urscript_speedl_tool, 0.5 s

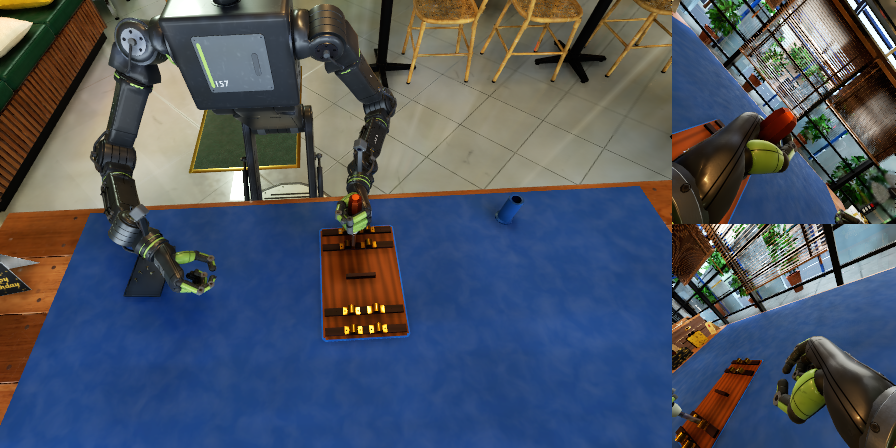R -287 699 311, 90 43 11, 12 0 -99, 1, tips 18 35 106, 18 60 108, 6 43 74, -10 41 66, -21 40 59. L -21 643 401, -74 -4 -67, -67 11 74, 0, tips 35 -64 102, 20 -37 68, 6 -36 68, -9 -32 64, -22 -30 62. Base. Camera 824, -2 85 53, 100 2 0

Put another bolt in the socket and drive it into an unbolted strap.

speedl(in_tool([0.000, 0.000, 0.000, 0.00, 0.00, 0.00]), a=5) # right
rq_move(252) # right
set_thumb([0.000, 0.000, 0.000]) # right
set_index([0.000, 0.000, 0.000]) # right
set_middle([0.000, 0.000, 0.000]) # right
set_ring([0.000, 0.000, 0.000]) # right
set_little([0.000, 0.000, 0.000]) # right
speedl(in_tool([0.000, 0.002, 0.003, 0.00, 0.00, 0.00]), a=5) # left
rq_move(255) # left
set_thumb([0.000, 0.000, 0.000]) # left
set_index([0.000, 0.000, 0.000]) # left
set_middle([0.000, 0.000, 0.000]) # left
set_ring([0.000, 0.000, 0.000]) # left
set_little([0.000, 0.000, 0.000]) # left
set_base([0.000, 0.000, 0.000])
